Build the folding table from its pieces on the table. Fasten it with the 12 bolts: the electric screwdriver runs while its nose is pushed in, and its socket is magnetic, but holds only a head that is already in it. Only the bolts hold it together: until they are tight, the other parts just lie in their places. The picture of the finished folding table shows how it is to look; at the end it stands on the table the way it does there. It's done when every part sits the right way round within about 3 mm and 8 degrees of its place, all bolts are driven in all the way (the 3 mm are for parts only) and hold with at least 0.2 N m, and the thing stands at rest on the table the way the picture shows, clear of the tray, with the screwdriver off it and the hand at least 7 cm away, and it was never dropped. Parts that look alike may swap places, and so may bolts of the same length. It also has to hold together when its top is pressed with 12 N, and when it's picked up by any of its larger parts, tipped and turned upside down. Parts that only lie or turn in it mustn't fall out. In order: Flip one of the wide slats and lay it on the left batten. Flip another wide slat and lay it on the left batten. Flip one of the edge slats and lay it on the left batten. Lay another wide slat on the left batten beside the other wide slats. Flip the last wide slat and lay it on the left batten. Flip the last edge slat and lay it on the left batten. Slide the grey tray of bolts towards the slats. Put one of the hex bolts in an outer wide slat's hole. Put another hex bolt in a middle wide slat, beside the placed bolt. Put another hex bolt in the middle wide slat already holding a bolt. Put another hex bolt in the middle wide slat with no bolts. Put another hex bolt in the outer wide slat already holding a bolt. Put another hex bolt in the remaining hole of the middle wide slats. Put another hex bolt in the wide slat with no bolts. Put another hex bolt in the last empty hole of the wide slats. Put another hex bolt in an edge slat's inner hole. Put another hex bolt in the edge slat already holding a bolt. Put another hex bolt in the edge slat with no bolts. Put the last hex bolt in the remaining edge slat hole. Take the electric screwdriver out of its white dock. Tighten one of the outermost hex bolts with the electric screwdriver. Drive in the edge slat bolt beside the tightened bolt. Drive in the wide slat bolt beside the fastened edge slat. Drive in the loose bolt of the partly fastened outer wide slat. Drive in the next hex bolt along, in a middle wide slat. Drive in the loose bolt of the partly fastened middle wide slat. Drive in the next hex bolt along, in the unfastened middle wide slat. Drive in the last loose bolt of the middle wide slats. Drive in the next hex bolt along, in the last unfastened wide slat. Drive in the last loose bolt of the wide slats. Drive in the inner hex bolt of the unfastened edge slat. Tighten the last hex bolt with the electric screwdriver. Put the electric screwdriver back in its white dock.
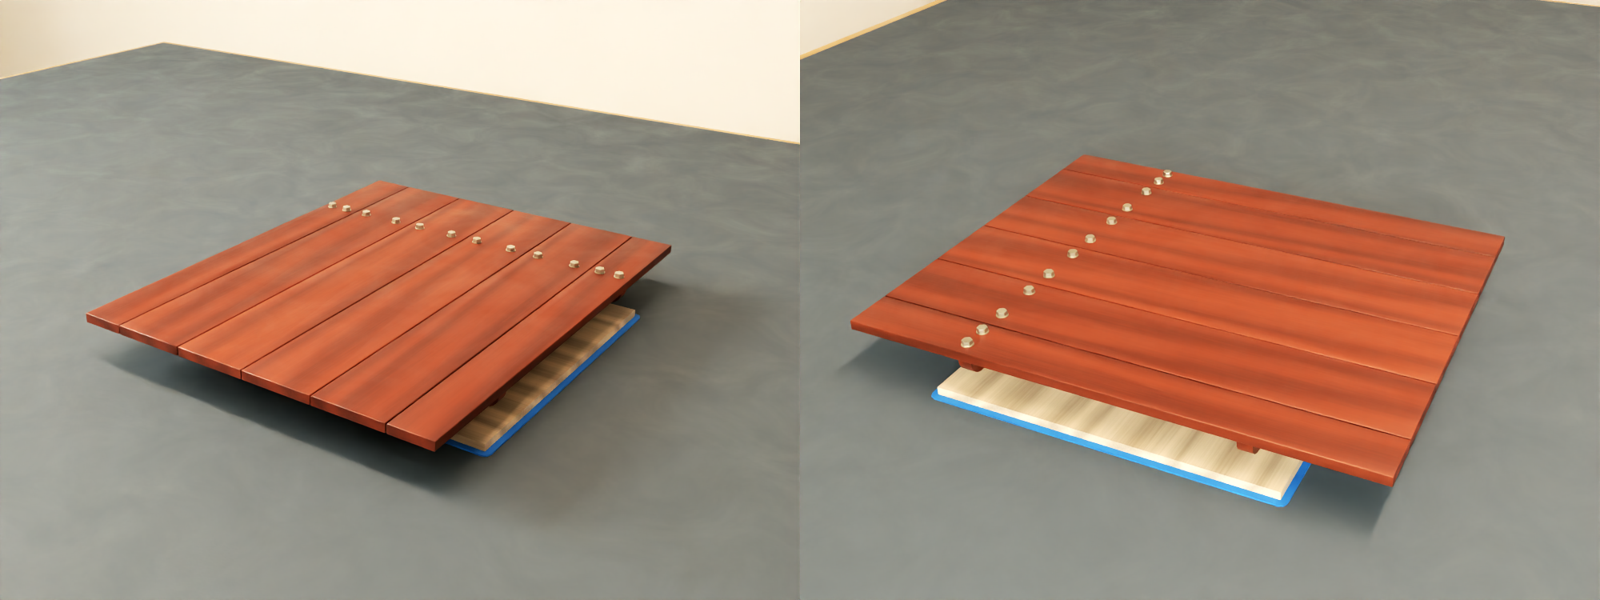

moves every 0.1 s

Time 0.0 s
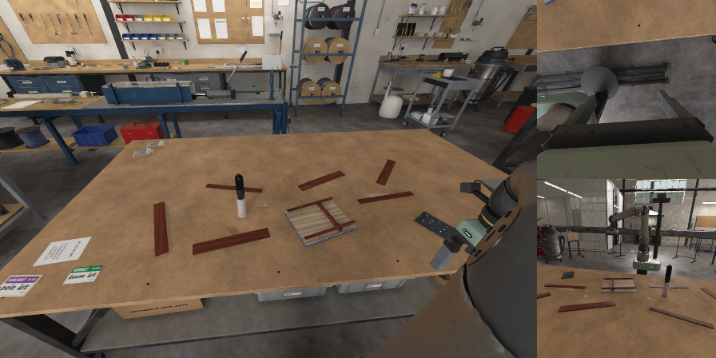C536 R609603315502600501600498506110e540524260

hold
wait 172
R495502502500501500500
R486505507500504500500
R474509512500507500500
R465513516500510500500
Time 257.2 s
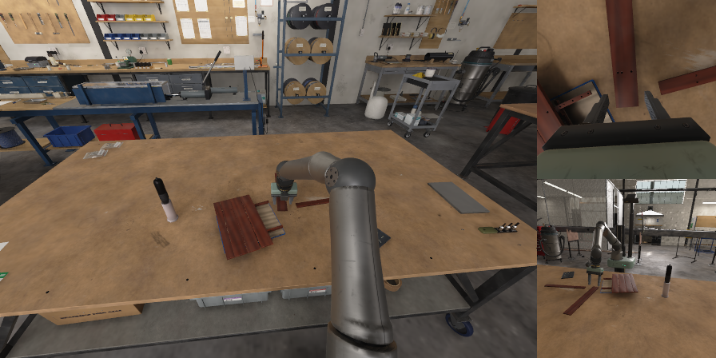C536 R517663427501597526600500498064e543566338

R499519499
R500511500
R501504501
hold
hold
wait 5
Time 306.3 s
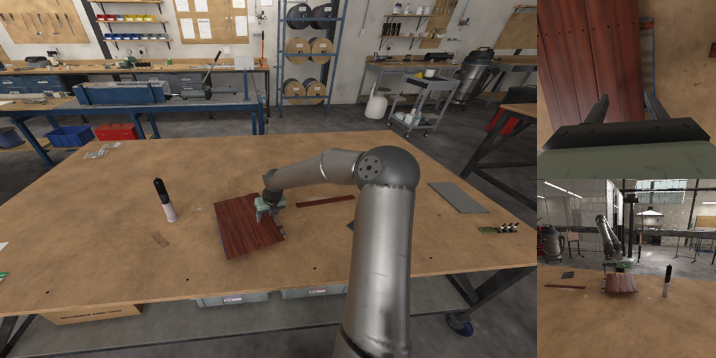C536 R498653397488598516594506533064e552551324

R491496536489499498500
R491496536489499498500e489538534
R492497533490499498500
R494497525492500499500
R495498515495500499500
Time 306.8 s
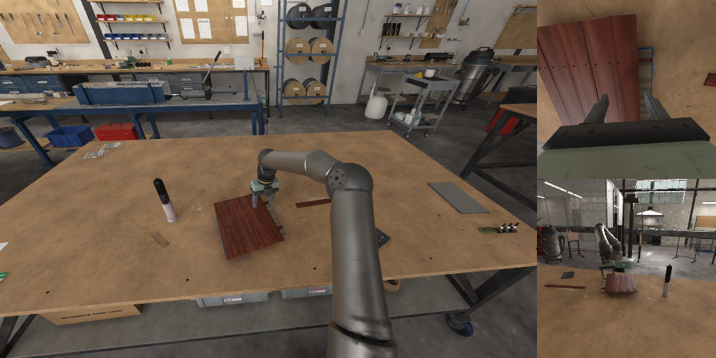C536 R493651414491600497594510533064e545570340

R499499507
hold
hold
hold
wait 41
R500502500
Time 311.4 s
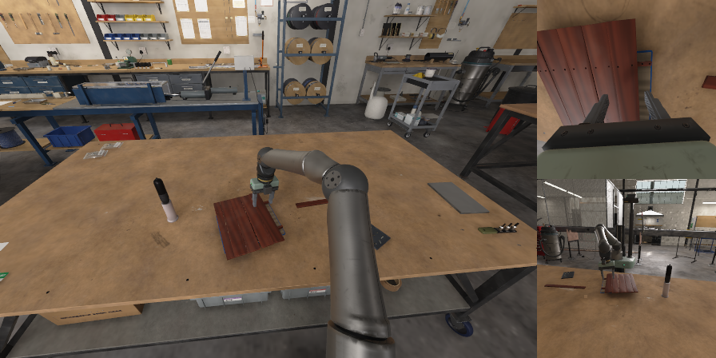C536 R493651415491600496594509533064e544572342

R500510499499500501500
R499517498
R500519498499500501500
R500516498499499501500
R500511499
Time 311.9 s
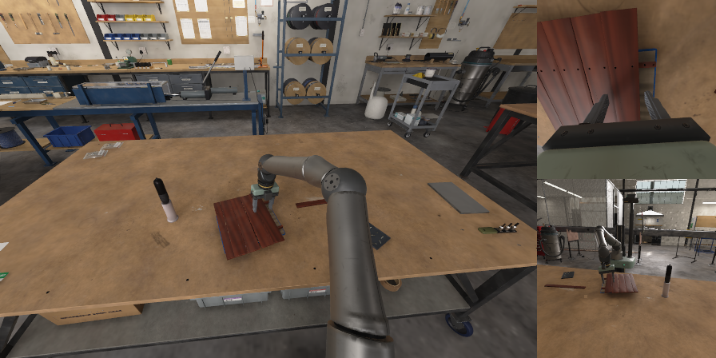C536 R493660414490599494593512534064e544575343

R500505500
hold
hold
hold
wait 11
R500500500500500500493
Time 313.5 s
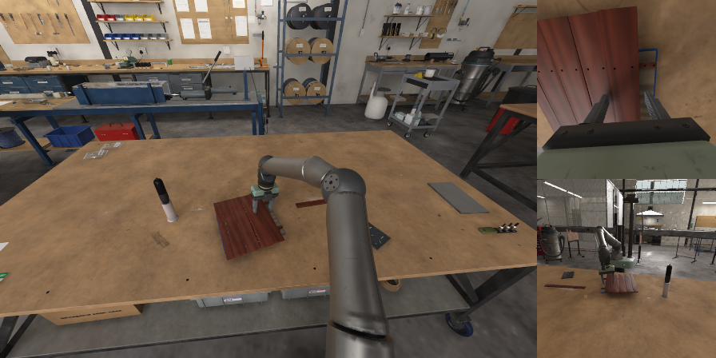C536 R493660415490599494593511534064e544576344

hold
R500500500500500500493
hold
R500500500500500500493
hold
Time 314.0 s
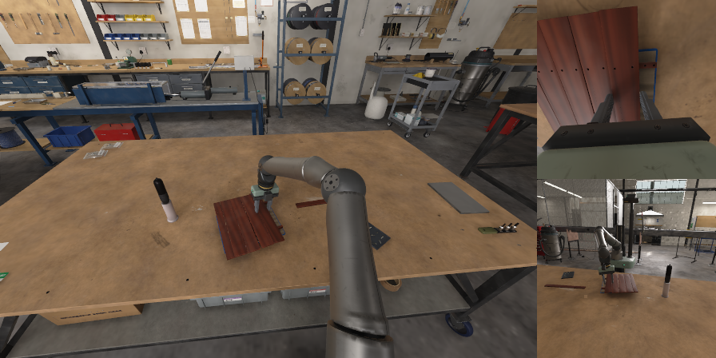C536 R493660415490599494593512534047e544576344

R500500500500500500493
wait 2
R500498500500500499500
R501495500501501497500
R503495501503501494500
R505499502505501492500
R503501502504501493500
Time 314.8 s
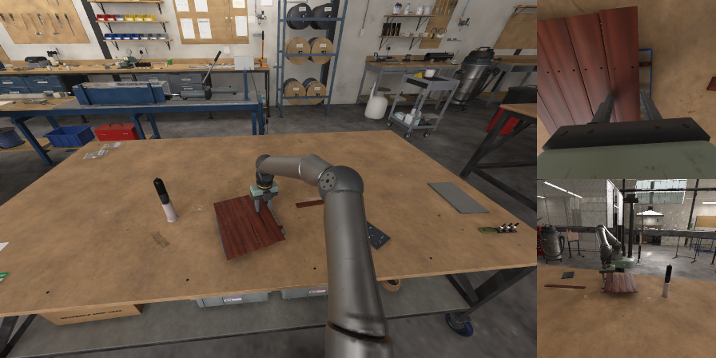C536 R494659415498600499594503533047e541573342

R501500501502500496500
hold
hold
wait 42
R500500500499500500500
R501501500498501499500
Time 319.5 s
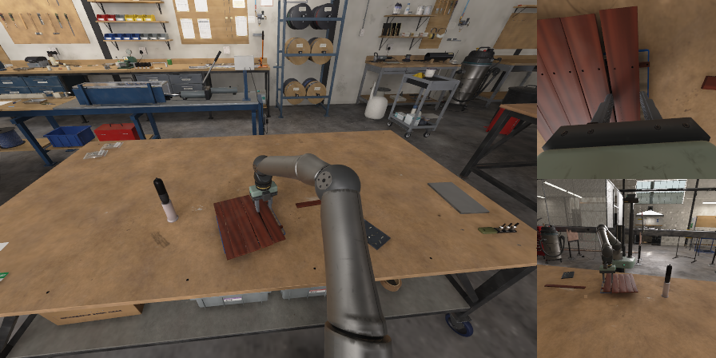C536 R494659415501600500594499533047e540573342

R500502501498501499500
R500502501
R500501500
R499500499
R498500500
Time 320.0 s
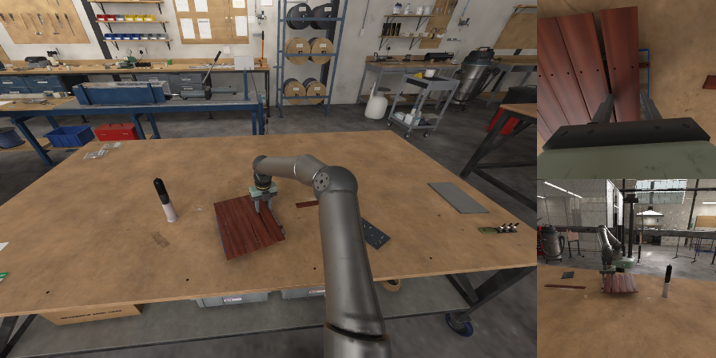C536 R494660415502600498595499532047e539574343

R498500500
R498500499
R498499499
hold
R499500500
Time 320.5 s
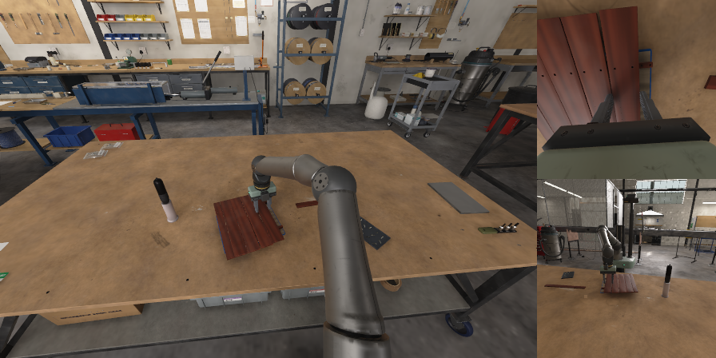C536 R493660415502600498595499532047e538574343

R499500499
hold
R499500500
hold
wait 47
R500501500
